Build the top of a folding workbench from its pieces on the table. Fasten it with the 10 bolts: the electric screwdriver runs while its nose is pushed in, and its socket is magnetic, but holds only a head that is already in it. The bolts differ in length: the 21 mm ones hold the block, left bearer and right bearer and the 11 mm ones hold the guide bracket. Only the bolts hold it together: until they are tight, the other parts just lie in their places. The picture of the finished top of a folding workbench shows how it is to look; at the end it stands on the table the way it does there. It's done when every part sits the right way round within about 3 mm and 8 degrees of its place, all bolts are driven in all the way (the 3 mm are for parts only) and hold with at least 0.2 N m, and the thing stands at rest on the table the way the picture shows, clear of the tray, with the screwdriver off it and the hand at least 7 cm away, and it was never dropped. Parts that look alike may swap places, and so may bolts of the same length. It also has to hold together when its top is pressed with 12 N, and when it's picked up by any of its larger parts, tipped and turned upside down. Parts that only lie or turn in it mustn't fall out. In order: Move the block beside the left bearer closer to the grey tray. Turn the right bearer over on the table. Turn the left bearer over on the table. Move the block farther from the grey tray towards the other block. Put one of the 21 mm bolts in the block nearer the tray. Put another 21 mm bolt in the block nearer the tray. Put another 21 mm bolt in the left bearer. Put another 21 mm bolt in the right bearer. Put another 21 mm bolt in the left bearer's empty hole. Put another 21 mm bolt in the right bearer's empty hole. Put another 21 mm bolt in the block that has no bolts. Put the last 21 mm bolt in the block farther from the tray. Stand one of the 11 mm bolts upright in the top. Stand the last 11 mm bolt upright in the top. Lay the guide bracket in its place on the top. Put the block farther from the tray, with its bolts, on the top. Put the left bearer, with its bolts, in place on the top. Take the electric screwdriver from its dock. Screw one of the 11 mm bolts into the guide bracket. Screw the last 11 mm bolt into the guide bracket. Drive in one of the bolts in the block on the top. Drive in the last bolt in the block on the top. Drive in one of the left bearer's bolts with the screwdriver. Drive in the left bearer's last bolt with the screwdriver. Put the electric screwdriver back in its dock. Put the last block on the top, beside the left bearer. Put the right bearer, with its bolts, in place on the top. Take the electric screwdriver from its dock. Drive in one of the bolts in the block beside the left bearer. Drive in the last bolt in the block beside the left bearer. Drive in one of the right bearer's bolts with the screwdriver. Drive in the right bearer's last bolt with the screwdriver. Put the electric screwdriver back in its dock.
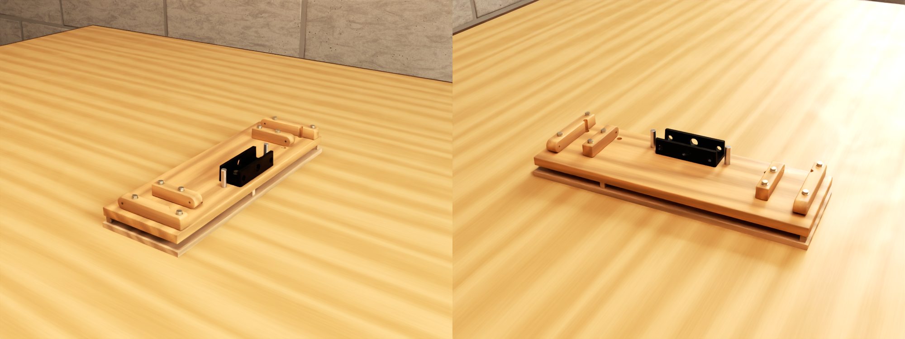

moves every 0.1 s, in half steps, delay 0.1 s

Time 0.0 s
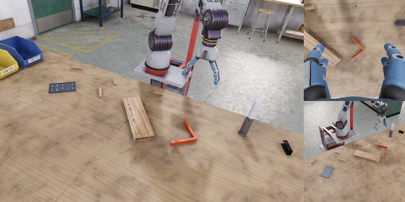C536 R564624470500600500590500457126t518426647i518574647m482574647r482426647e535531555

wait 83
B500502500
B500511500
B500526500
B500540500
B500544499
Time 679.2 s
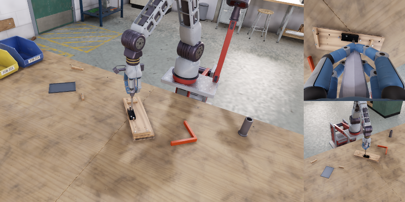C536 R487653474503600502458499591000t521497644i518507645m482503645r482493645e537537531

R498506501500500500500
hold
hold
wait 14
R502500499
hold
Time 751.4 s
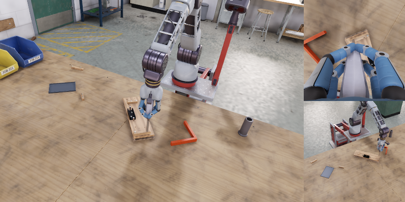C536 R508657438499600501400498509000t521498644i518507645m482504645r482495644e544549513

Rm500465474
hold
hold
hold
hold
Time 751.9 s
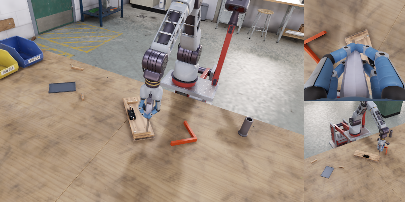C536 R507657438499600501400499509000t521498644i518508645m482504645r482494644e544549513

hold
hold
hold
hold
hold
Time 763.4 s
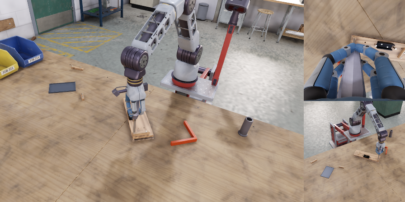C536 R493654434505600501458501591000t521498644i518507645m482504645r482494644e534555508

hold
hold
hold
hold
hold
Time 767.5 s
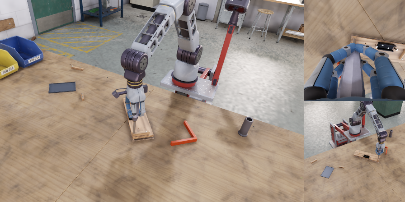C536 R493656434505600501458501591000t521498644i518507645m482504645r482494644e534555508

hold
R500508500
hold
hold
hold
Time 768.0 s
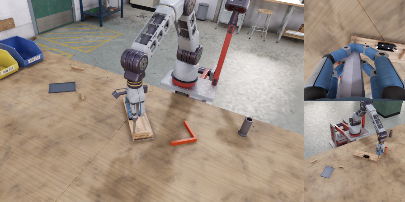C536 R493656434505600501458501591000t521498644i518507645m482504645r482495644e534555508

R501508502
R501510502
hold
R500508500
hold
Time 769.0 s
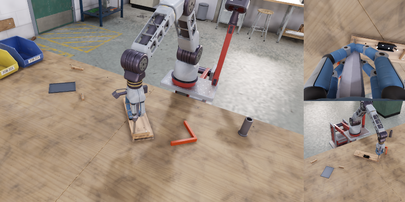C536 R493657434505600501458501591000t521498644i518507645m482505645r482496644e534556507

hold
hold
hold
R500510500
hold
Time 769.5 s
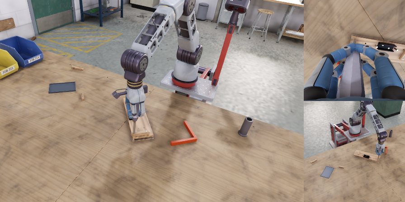C536 R493657434505600501458501591000t521498644i518507645m482504645r482495644e534555508

hold
hold
hold
hold
hold
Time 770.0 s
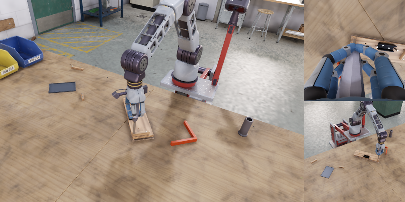C536 R493657434505600501458501591000t521498644i518507645m482504645r482495644e534556507

hold
hold
hold
hold
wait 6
R501504504497500502500
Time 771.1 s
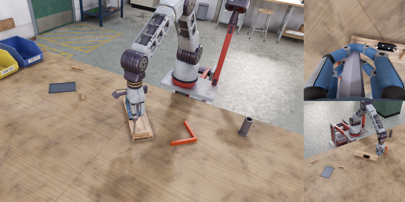C536 R493657434505600501458501591000t521498644i518507645m482504645r482495644e534556507

R504500512492500506500
R509500521483500511500
R514502527477500516500
R519504534472500520500
R522508534471500521500
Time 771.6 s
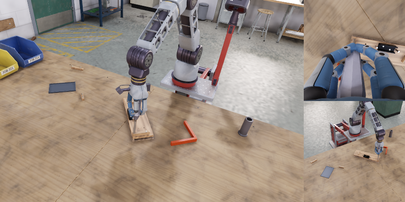C536 R494656437498600490458508590000t521498644i518507645m482504645r482495644e538549515

R523510535469500522500
R522514534469500522500
R518508526476500519500
R511500514486502511500
R502484499497502502500
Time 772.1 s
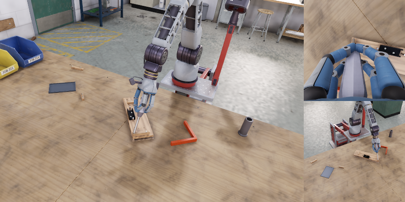C536 R500658445480592466455523586000t521498644i518507645m482504645r482495644e548540530

R494468489506500495500
R498468488511498494500
R512480496508496497500
R531486501506490498500
R548484506506486498500
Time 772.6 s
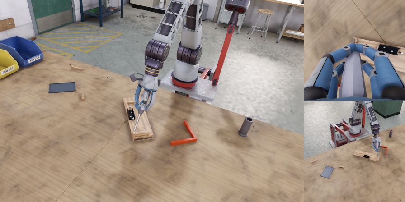C536 R501653444482593468454521587000t521498644i518507645m482504645r482495644e549539531

R565478507509482498500
R573476508510478500500
R579472506510476500500
R582472507512478498500
R583470508512478498500
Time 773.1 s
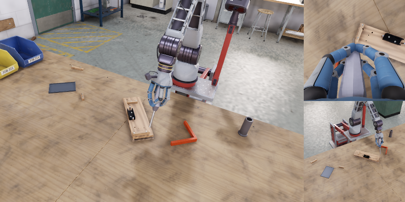C536 R517648445488595473440515579000t521498644i518507645m482504645r482495644e556537536

R582472507510478500500
R583474505510478500500
R585476504510478500500
R585476507510478500500
R582476507511478501500
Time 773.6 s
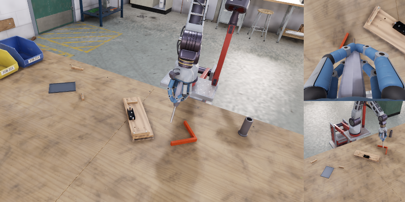C536 R540641447492598480426508566000t521498644i518507645m482504645r482495644e563535541

R583476505510478503500
R587474503508478501500
R585476504510478500500r500533477
R583482505510478500500
R581490509509478498500
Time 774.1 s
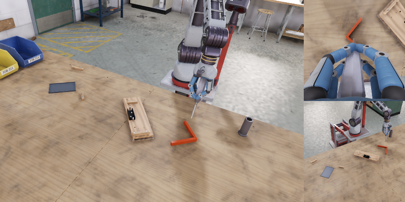C536 R564635449494599488413500549000t521498644i518507645m482504645r482495644e568534543

R581494509505478496500
R583494508505478496500
R584494510506478495500
R584496510508478497500
R584496510508478497500
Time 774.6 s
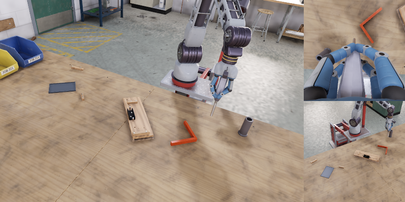C536 R586633451498600493405500530000t521498644i518507645m482504645r482495644e573535541

R586496509508478497500
R586498506508480497500
R591498505508478497500
R592500506508478497500
R590500508506478498500
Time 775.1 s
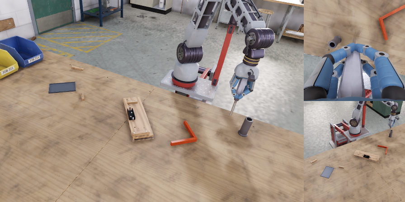C536 R607633453500600499401500513000t521498644i518507645m482504645r482495644e578536537

R586500509506478498500
R577500508506480498500
R563504506506484498500
R542506502503490498500
R523504500
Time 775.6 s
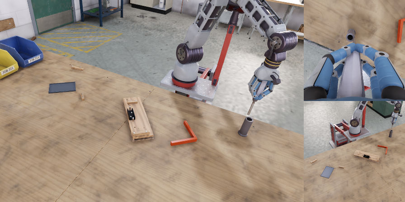C536 R628634454501600504400501494000t521498644i518507645m482504645r482495644e586539530

R507500499500498500500
hold
R500498500
hold
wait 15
R500504500
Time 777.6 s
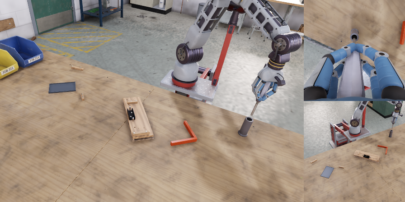C536 R631634454501600505400502492000t521498644i518507645m482504645r482495644e588540529

R500512500502500499500
R500524500
R499538498
R497548500
R498550501
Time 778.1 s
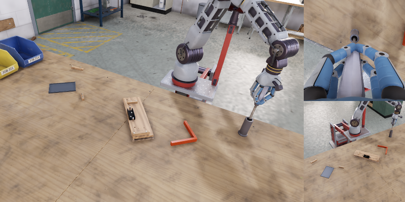C536 R631641454502600506400502492000t521498644i518507645m482504645r482495644e589541527

R498550501
R500548500
R499546498
R499546498
R499542498
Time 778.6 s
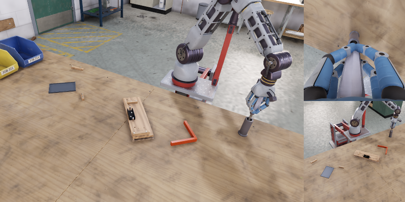C536 R631654454502600506400502492000t521498644i518507645m482504645r482495644e591543523

R500530500
R502516499
R500506500
R500500500
hold
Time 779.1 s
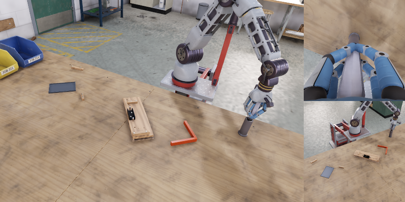C536 R631661454502600506400502492000t521498644i518507645m482504645r482495644e593545520

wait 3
R500500500
R500504500
R500506500
R500506500
R498506501
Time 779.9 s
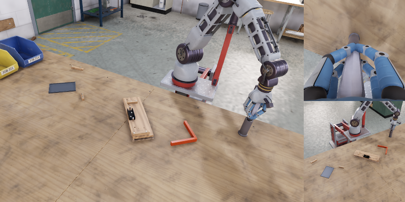C536 R631662454502600506400502492000t521498644i518507645m482504645r482495644e593546519

R500506503
R501506502
R503508500
R502508499
R501506502
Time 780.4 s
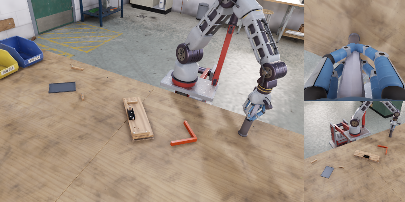C536 R631664454502600506400502492000t521498644i518507645m482504645r482495644e593546518

R500498500
hold
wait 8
R500500500t498521486i500467477m500466475r500531479
Rt498506495i500483490m500484489r500515491
Rt499481502i500512500m500514500r500486501
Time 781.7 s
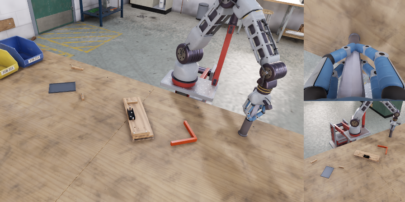C536 R631664454502600506400502492000t521498644i518507645m482504645r482495644e594546518

Rt499471502i500529501m500532501r500469502
Rt499471503i500530502m500531502r500468503
Rt498474501m500523501r500472502
Rt499489500m500510500r500489500
Rt499496500r500497500
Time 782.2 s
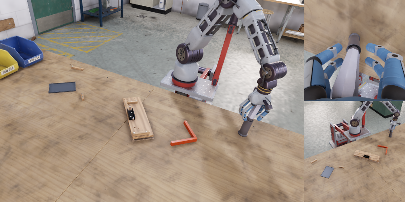C536 R631664454502600506400502492058t519462647i518536646m482536646r482462646e593546518

Rr500501500
hold
Rt500501500
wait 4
R500498500
R501494502
R500484500
R500472497
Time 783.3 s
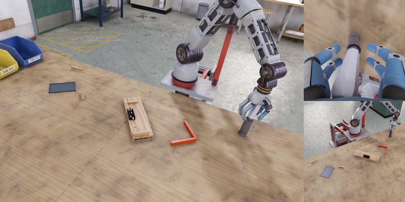C536 R631663454502600506400502492058t519463647i518536646m482537647r482462646e593546518

R498456497
R497442500
R497430502
R500424503
R501424504
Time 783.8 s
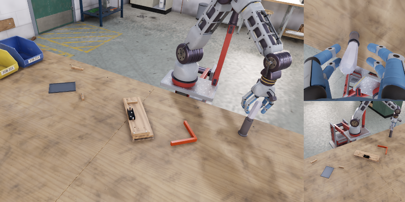C536 R631651454502600505400502492058t519463647i518536646m482537647r482462646e590543524

R501430504
R500444503
R500460500
R502480499
hold
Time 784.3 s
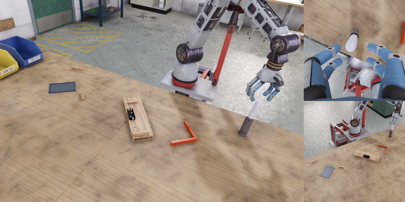C536 R631634455502600505400502492058t519463647i518536646m482537647r482462646e587540530

R500500500
hold
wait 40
R496500501t500503500i500498500m500497500r500503500
R487500503t500506500i500494500m500494500r500506500
R469504506t500509500i500491500m500491500r500509500
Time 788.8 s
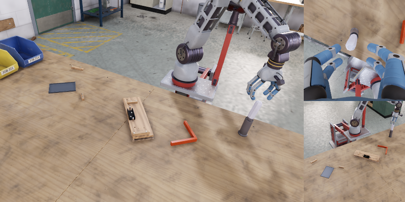C536 R630634455502600506400502492056t519464647i518536646m482536647r482463646e587540530

R446508512500498500500t500511500i500489500m500489500r500511500
R424510517500496500500t500511500i500489500m500488500r500512500
R409514521498496501500t500503499i500496499m500496499r500504499
R402518524498496501500t500511496i500484495m500484495r500516495
R398520522500496503500t500521492i500471488m500470487r500529488
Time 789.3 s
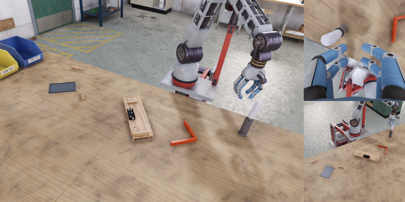C536 R613637459502600505401502490031t519477646i518523646m482523646r482476646e580537536

R398518519500496503500t500529487i500462480m500461479r500538480
R400514518t500521491i500473486m500472485r500528486
R399512521498496501500t500487506i500517508m500515507r500486507
R401514523
R402512524500496503500m500515506
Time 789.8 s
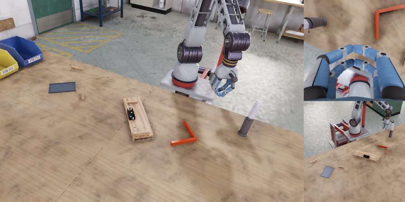C536 R586641465501600504401502486002t519489644i518507642m482508642r482491643e572534544

R402512524500494503500
R401512523t500499500
R399516524498496501500
R397516525
R399516521500496503500
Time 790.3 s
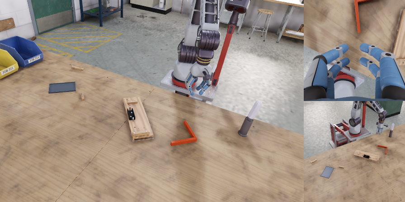C536 R560645472501600503402501482024t519480647i518520646m482520646r482480647e567533550

R401514520500496503500
R402514524500496503500
R400516528500496503500
R400522528500496503500
R400524525501496502500
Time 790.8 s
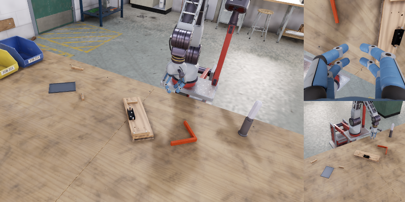C536 R533649479500600503402500479024t519480647i518520646m482520646r482480647e563533550

R401524523498496501500
R402524521498496501500
R405526522500496503500
R407530520501496502500
R405528522
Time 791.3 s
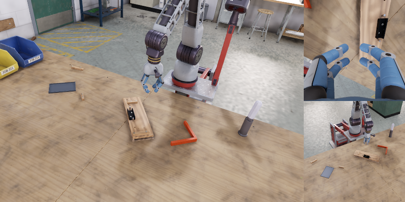C536 R508655485500600502403500475024t519480647i518520646m482520646r482480647e554535545

R403528523498496501500
R406528523
R405530522500496503500
R402528521501496502500
R400528525500496500500
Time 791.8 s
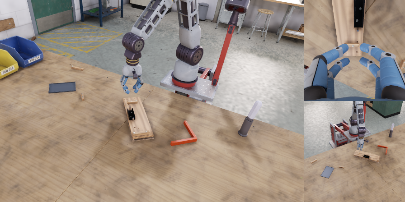C536 R483663492500600502404500472024t519480647i518520646m482520646r482480647e539539539

R403528526498496501500
R403526523500496503500
R401524520500496503500
R399526521500496500500
R402528524500496500500
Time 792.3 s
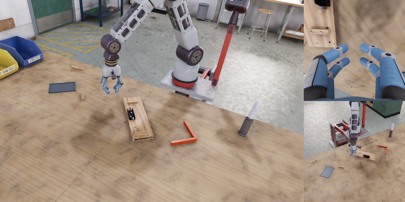C536 R456670498500600501405500469024t519480647i518520646m482520646r482480647e522547536

R401530527498496501500
R403530529498496501500
R401532527
R405532522501496502500
R415530519
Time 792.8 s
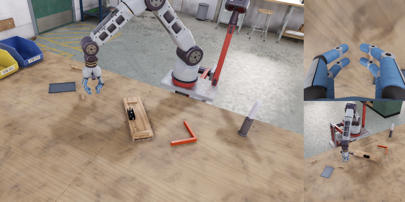C536 R431678505501600500406501466024t519480647i518520646m482520646r482480647e503559536

R433526512498498501500
R451520509498498501500
R471516505
R487512503
R496506501
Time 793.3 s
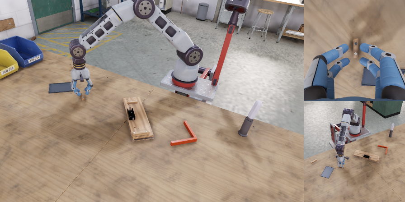C536 R417684508500600500407500464024t519480647i518520646m482520646r482480647e492570536

hold
hold
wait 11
R499504498
R499510498
R500518497
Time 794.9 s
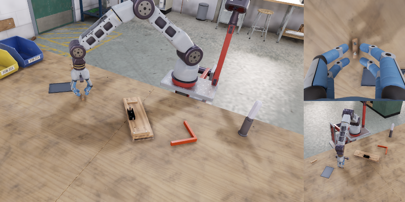C536 R417684508500600500407500464024t519480647i518520646m482520646r482480647e491571536

R502524499
R500524500
R498520501
R498512501
hold
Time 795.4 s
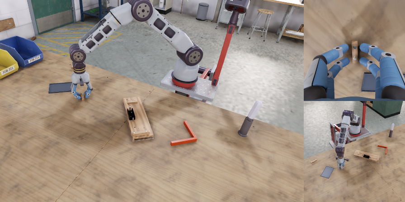C536 R416690508500600500407500464024t519480647i518520646m482520646r482480647e489573535

hold
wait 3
R499498498
R497502500
R497506500
R500506500
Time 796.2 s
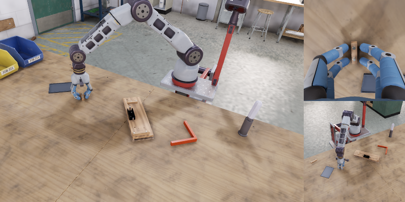C536 R416690508500600500407500464024t519480647i518520646m482520646r482480647e489574535

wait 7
R500502500
hold
hold
hold
hold
hold
Rr500499500
hold
Rr500500501
Rt500504500i500497500m500496500r500504500
Rt500505500i500496500r500505500
Rt500505500i500496500m500495500r500505500
Rt500505500i500496500m500495500r500505500
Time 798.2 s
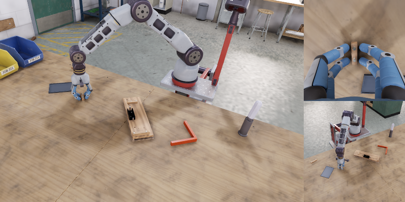C536 R416691508500600500407500464019t519483647i518518646m482517646r482482647e489574535

Rt500505500i500496500m500495500r500505500
Rt500505500i500496500m500495500r500505500
Rt500501500i500495500m500496500r500505500
Rt500503498i500496498m500496498r500504498
Rt500506497i500491496m500491496r500509496
